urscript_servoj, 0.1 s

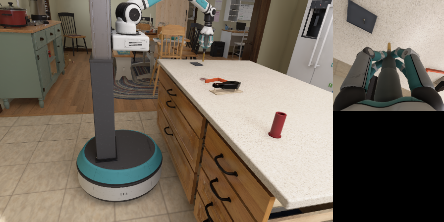R joints -26 55 58 1 67 135, 688 309 940, -1 2 -100, -33 -94 -2, 24, tips 0 -19 145, 20 -6 146, 12 17 146, -12 17 146, -18 -5 145. Torso joints 680. Base. Camera -60 -1377 1184, 24 88 -41, 97 -24 6
servoj([-0.4542, 0.9624, 1.0147, 0.0190, 1.1628, 2.3544])
rq_move(216)
set_thumb([0.000, -0.019, 0.145])
set_index([0.020, -0.006, 0.146])
set_middle([0.012, 0.017, 0.146])
set_ring([-0.012, 0.017, 0.146])
set_little([-0.018, -0.005, 0.145])
set_torso([0.680])
set_base([0.000, 0.000, 0.0000])

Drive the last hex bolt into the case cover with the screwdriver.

servoj([-0.4557, 0.9621, 1.0134, 0.0171, 1.1651, 2.3560])
rq_move(240)
set_thumb([-0.002, 0.007, 0.128])
set_index([-0.022, 0.010, 0.106])
set_middle([-0.011, -0.020, 0.108])
set_ring([0.013, -0.013, 0.117])
set_little([0.020, 0.009, 0.113])
set_base([0.000, 0.042, 0.0014])
